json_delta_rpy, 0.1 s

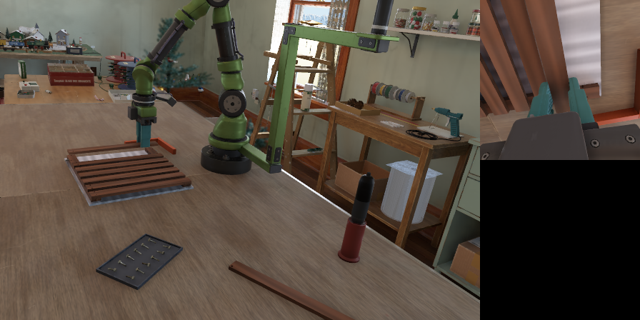R 248 -109 61, 0 0 -100, 7 -100 0, 25. Camera 584 1042 476, -49 -80 -36, -87 48 11

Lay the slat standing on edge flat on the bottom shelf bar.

{"arm": {"position": {"x": -0.3, "y": -1.1, "z": -6.8}, "grip": 0.00}}
